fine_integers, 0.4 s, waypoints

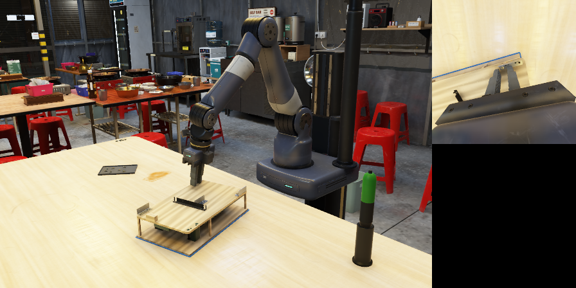R 488 -38 845, 6 -17 -98, -95 -30 0, 17. Base. Camera 1184 949 1332, -60 -75 -29, -78 63 -3
48790,-3770,84460,24469,-17923,2188,1730,0,0,0

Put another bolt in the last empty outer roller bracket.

48766,-3601,84800,24473,-17926,2194,1730,-3,18,1
